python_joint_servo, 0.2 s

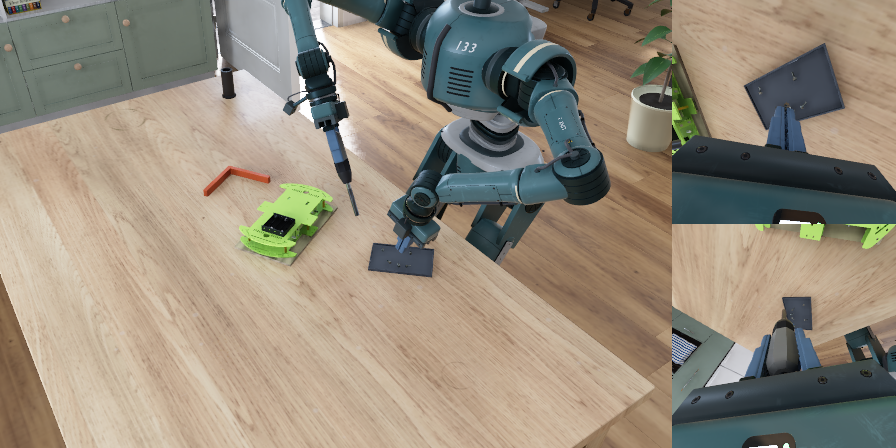R joints 117 26 -118 105 -53 42 98, 425 17 239, -1 51 -86, -62 -68 -40, 31. L joints 87 60 -114 120 -95 52 -112, 359 180 61, 0 -32 -95, -16 93 -32, 2. Torso joints 377. Base. Camera 1107 1067 1017, -43 -67 -61, -84 54 0
right.servo_j([2.044, 0.451, -2.064, 1.835, -0.931, 0.737, 1.716])
right.gripper.move(0.031)
left.servo_j([1.515, 1.042, -1.989, 2.102, -1.663, 0.901, -1.955])
left.gripper.move(0.002)
torso.move(0.377)
base.move(0.000, 0.000, 0.000)

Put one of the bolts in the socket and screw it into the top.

right.servo_j([2.037, 0.452, -2.070, 1.838, -0.938, 0.727, 1.716])
right.gripper.move(0.000)
left.servo_j([1.456, 1.055, -1.946, 2.039, -1.538, 0.796, -1.864])
left.gripper.move(0.000)
torso.move(0.382)
